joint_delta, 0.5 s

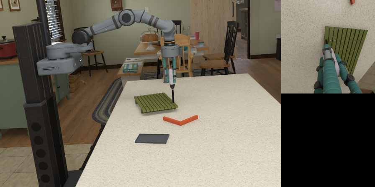R joints 1 2 64 53 -20 74 3, 713 -29 177, 0 0 -100, -45 -89 0, 33. Torso joints 834. Base. Camera 703 -1901 631, -9 96 -27, 99 7 -8

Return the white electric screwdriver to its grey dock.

R500500511494502496501467 B500500500
